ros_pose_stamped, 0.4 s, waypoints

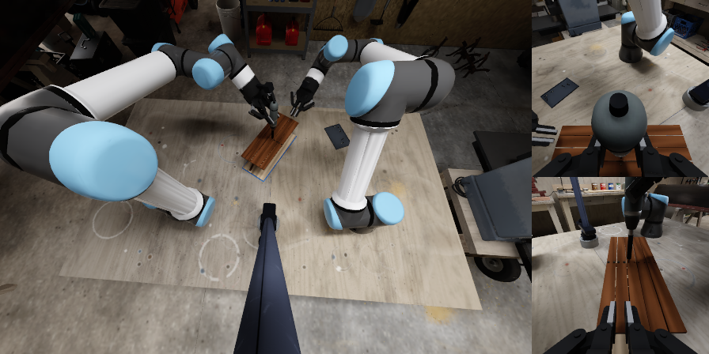R 508 -94 174, -75 44 -49, 50 86 0, 10. L 383 14 279, -36 -64 -68, -86 50 -1, 31. Camera -103 4 839, 37 3 -93, 7 -100 0
right_pose: {position: {x: 0.5078, y: -0.0936, z: 0.1744}, orientation: {x: -0.225, y: -0.834, z: -0.134, w: 0.486}}
right_gripper: {position: 0.0100}
left_pose: {position: {x: 0.3827, y: 0.0143, z: 0.2793}, orientation: {x: 0.455, y: -0.796, z: 0.204, w: 0.343}}
left_gripper: {position: 0.0309}

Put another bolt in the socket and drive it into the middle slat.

right_pose: {position: {x: 0.4796, y: -0.0779, z: 0.1428}, orientation: {x: -0.227, y: -0.835, z: -0.130, w: 0.485}}
left_pose: {position: {x: 0.3828, y: 0.0142, z: 0.2777}, orientation: {x: 0.456, y: -0.796, z: 0.204, w: 0.343}}
left_gripper: {position: 0.0102}
